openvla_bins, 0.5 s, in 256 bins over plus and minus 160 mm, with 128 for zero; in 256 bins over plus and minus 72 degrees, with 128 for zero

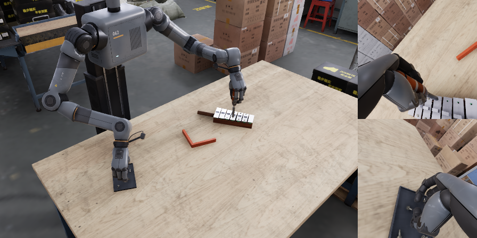R -231 252 1295, 1 83 56, -8 56 -82, 3, tips 17 33 108, 25 60 109, 6 44 75, -13 40 66. L 283 -101 1533, 0 79 61, -32 -58 75, 21, tips 17 -27 123, 25 -63 125, 6 -65 125, -14 -43 56. Base. Camera 991, -1 -81 -59

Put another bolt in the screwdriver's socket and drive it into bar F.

128 128 128 128 128 128 7 128 128 128 128 128 128 128 128 128 128 128 128 129 128 129 128 128 128 16 128 128 128 128 128 128 128 129 127 128 128 128 128 128 128
